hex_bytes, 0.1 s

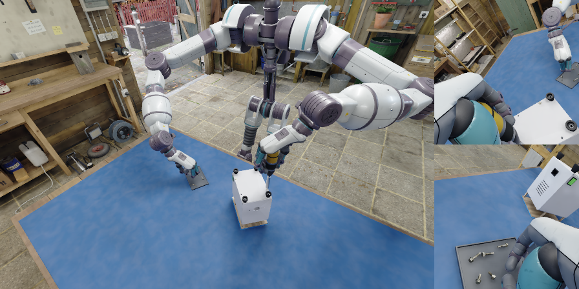R -194 814 734, -4 100 1, 92 4 -38, 0, tips 24 45 133, 27 73 135, 9 55 93. L 163 525 506, -1 100 -1, 98 1 22, 27, tips 22 -33 153, 34 -78 154, 8 -81 154. Base. Camera 843, -3 64 77, 100 5 0

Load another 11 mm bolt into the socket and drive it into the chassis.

800800800800800800FEC8008008008008008008008008008028027EE800800800E76800800800800800800800800800800800800
